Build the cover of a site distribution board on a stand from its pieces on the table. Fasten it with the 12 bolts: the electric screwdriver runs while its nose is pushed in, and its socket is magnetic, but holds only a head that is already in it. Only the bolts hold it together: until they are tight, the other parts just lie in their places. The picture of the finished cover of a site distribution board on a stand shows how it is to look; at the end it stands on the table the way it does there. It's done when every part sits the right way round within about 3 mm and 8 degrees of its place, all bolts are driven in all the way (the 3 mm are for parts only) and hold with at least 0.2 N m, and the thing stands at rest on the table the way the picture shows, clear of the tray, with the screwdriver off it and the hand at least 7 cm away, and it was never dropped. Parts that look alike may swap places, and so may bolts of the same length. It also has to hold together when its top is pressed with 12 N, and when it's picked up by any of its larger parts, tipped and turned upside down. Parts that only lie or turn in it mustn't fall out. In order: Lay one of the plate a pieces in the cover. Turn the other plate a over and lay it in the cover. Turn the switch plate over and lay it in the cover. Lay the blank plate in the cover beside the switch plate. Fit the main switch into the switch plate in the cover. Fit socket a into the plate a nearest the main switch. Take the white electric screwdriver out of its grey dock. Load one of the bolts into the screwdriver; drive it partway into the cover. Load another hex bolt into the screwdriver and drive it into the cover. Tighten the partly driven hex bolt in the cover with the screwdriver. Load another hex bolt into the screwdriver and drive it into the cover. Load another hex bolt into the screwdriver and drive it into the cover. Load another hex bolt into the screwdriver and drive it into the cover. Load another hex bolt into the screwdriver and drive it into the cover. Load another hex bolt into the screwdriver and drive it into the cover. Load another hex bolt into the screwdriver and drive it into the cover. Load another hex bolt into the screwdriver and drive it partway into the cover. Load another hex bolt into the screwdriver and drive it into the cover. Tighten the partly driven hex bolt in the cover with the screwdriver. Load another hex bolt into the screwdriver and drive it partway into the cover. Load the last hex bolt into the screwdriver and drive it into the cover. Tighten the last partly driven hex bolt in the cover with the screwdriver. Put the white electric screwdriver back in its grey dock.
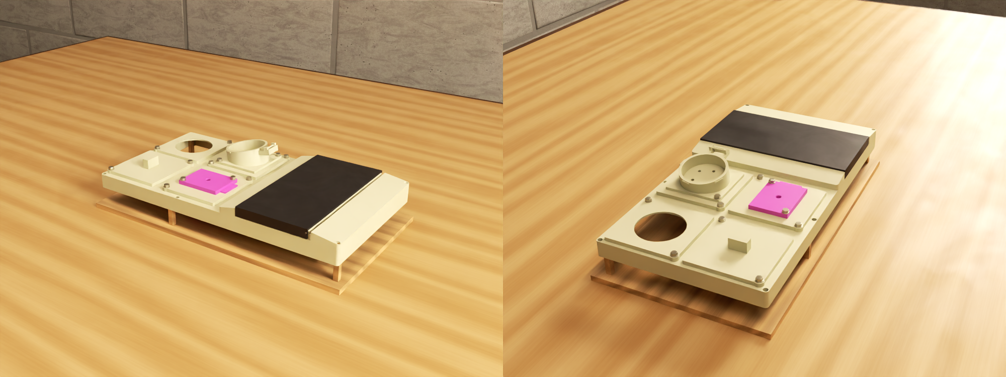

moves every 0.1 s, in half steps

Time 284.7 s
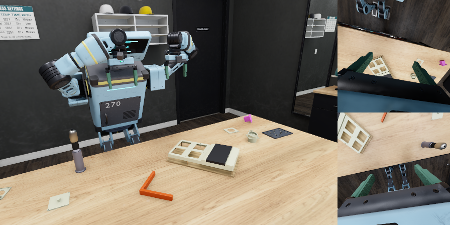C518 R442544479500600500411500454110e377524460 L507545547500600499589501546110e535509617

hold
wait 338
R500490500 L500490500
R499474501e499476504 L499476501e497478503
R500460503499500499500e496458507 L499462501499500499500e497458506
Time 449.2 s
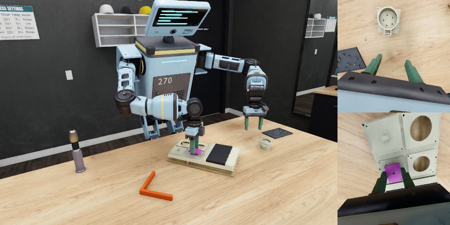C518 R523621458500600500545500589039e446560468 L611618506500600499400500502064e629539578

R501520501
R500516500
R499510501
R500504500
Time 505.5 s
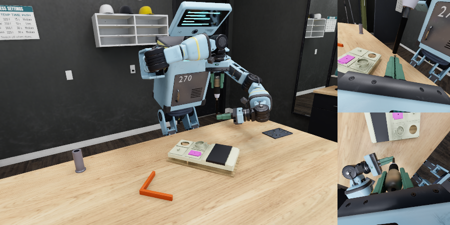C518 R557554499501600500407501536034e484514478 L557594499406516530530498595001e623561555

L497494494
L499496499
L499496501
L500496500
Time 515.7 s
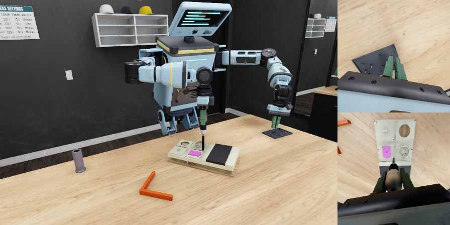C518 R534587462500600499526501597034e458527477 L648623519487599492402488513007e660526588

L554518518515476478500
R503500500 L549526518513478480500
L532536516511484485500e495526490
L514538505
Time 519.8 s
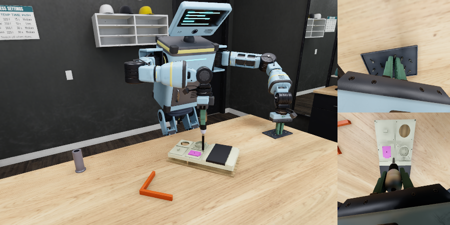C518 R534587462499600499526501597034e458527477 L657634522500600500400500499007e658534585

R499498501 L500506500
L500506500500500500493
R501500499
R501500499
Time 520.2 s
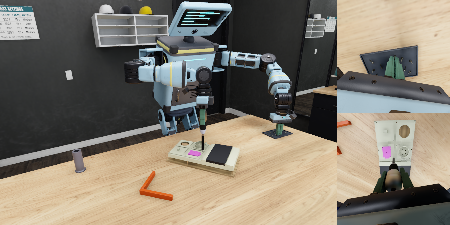C518 R533587462499600499526501597034e458527477 L657635522500600500400500499002e658534585

R503500497
hold
hold
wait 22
R500500500
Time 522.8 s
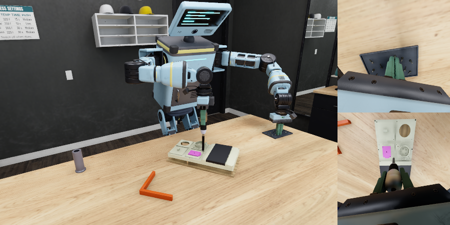C518 R534587462499600499526501597034e458527477 L657635522500600500400500499001e658534585

R500502500
R501502501
hold
R501500501
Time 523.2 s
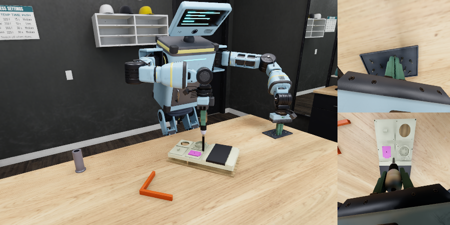C518 R534587462499600499526501597034e459527477 L657635522500600500400500499001e658534585

R501502501
hold
hold
hold
R499500501
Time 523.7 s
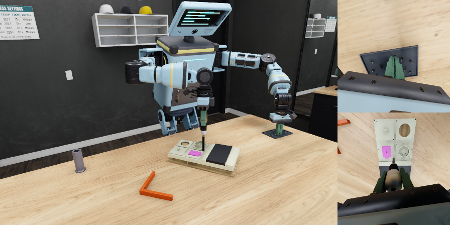C518 R534588462499600499526501597034e459528477 L657635522500600500400500499001e658534585

hold
R500500500
R501500499
hold
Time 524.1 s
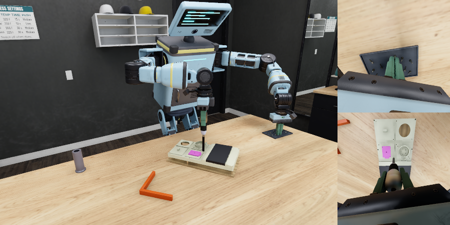C518 R534588462499600499526501597034e459528477 L657635522500600500400500499001e658534585

hold
hold
hold
hold
R500500500
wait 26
L500500500
R500502500 L497486497499500501500
R500506500 L491468495496502502500
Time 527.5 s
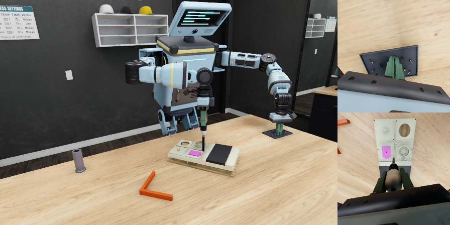C518 R534588462499600499526501597034e459528477 L656634522500600500400500499001e658534585

R500508500 L473460485486508506500
R500510500 L451466476478512509500
R500510500 L440472471472514512500
R500510500 L438476472471516514500
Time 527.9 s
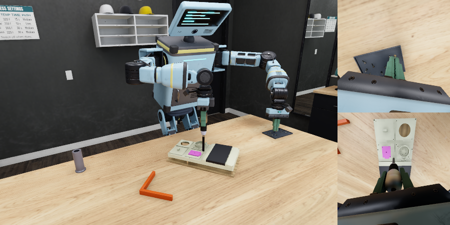C518 R534589462499600499526501597034e459528477 L647626518493599485400494507001e661531590

L441480475471516514500
R500510500 L441480475469516515500
L441480475469516515500
L440480474471516514500
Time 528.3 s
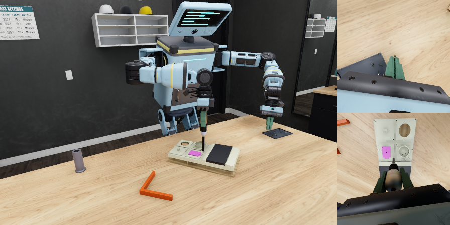C518 R534589462499600499526501597034e459528477 L635622513480592466403487521001e662532596

L437478474471516514500e503508511
Re497498500 L435476475469516512500
L435476475469516512500
R500506500 L438474475469514515500
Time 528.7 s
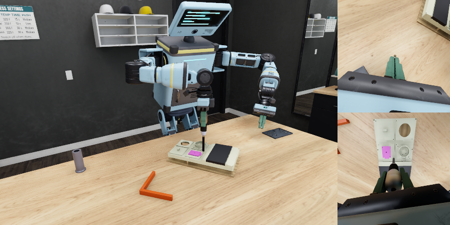C518 R534589462499600499526501597034e459527477 L621616507467580449408485536001e662534598

L440478477471516514500
R500508500 L443476477471516514500
L441476478471516514500
L440476479469516515500
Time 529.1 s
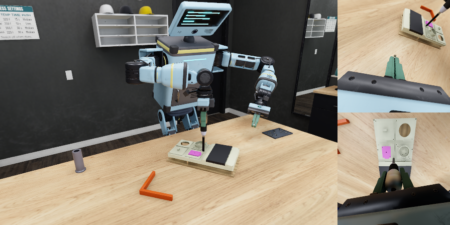C518 R534589462499600499526501597034e459528477 L608611503453564438414485549001e662540599

R500504500 L437476480469516515500
R500500500 L438476478469516512500
R500500500 L435476475469516512500
L435476475469516512500
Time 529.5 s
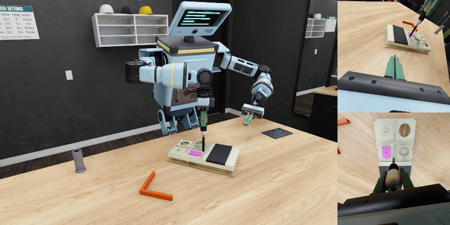C518 R534589462499600499526501597034e459527477 L595606498440544433422489562001e658556601

R500502500 L436476478469516515500
L438474481469514515500
L446478485472512512500
L453482486476512508500
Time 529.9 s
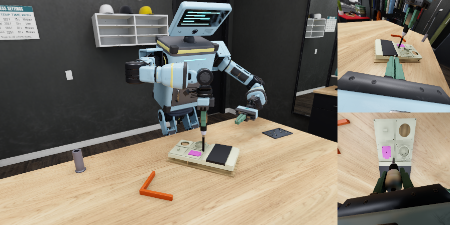C518 R534588462499600499526501597034e459527477 L582601494430523433430496572001e647574602

L471490490485508505500
L489496498494502503500
L500498500
hold
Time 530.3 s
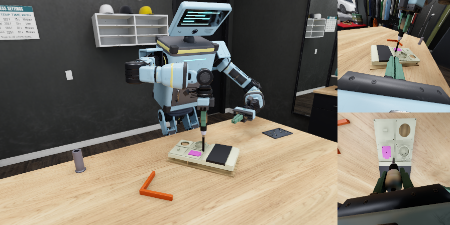C518 R534588462499600499526501597034e459527477 L578599493427516434433499574001e643579601

hold
L500500500
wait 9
R500502497
R506500503499500504500
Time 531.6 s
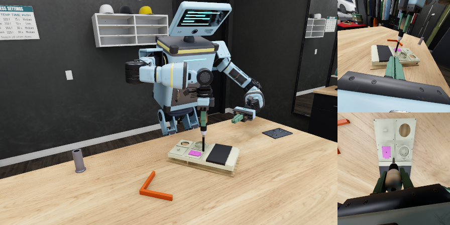C518 R534588462499600499526501597034e459527477 L578599493427517434433499574001e644578601

R513500509492500512500
R520502516486500517500
R525504520484500520500 L501500501
R528506520485500522500
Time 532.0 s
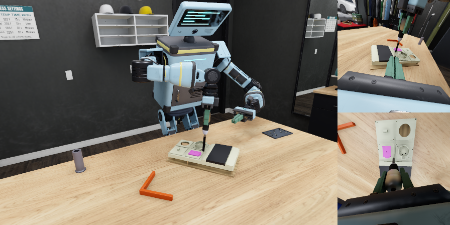C518 R538589465488599490525513596034e468526476 L578599493427517434433499574001e644578601

R526508519485500522500
R526510519485500522500
R528510520485500522500
R526512519485500522500
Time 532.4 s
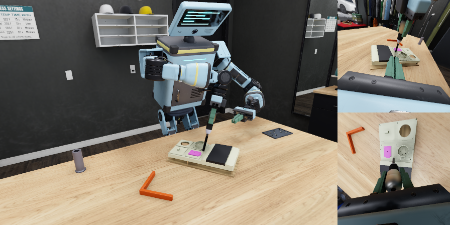C518 R544591469471593478521528594034e484525477 L578599493427517434433499574001e644578601

R525512518487500520500e570494516
R520510516488500519500e567482519
R519508515488500516500e563478520
R516504512491500513500e552480518
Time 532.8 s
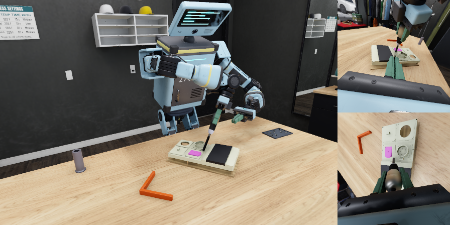C518 R548593472458585469516540590034e499523481 L578599493427517434433499574001e644578601

R512498508495500509500
R507484504e516482509
R503468500
R509448503501500496500e499454504
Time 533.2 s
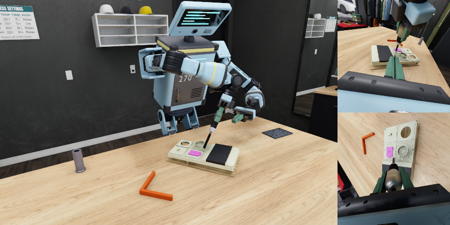C518 R550590473455583467515543589034e503518483 L578599493427516433433500574001e643578601

R516432512505500494500e500440506
R531420526509500487500
R545428539515500478500
R552436543519500474500
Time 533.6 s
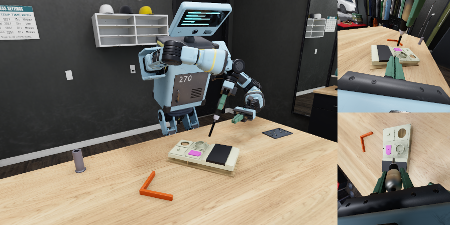C518 R557575479464589473519535592034e502508484 L578599493427517434433499574001e644578601

R552444543520500472500
R554446542520500472500
R554446542520500472500
R552452538520500472500
